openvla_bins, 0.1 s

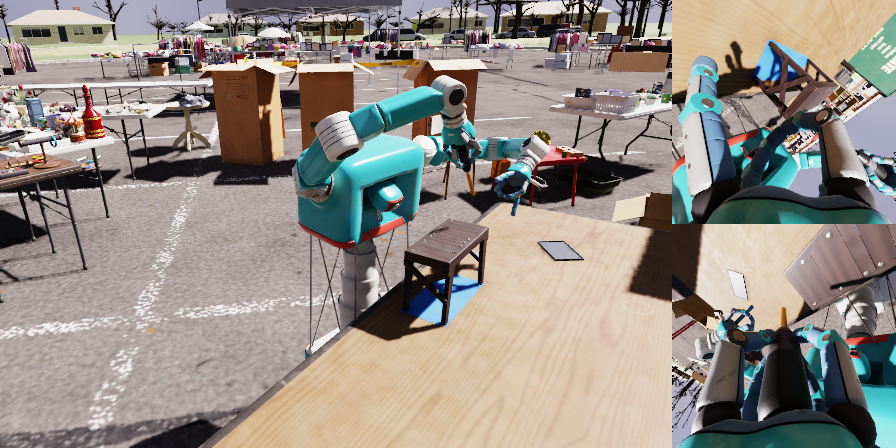R 350 -177 1269, 37 67 65, -79 -14 59, 28, tips 0 -20 122, 21 0 123, 0 21 122, -20 0 122. L 536 -82 1478, -56 78 -28, 64 20 -74, 0, tips 0 5 111, 84 0 117, 0 -6 111, -85 0 117. Base. Camera 722, -2 -93 -38

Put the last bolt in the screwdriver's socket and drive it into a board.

140 123 137 135 130 122 25 128 128 128 128 128 128 128 128 128 128 128 128 124 126 125 126 121 135 1 128 128 128 128 128 128 128 128 128 127 128 127 128 128 128
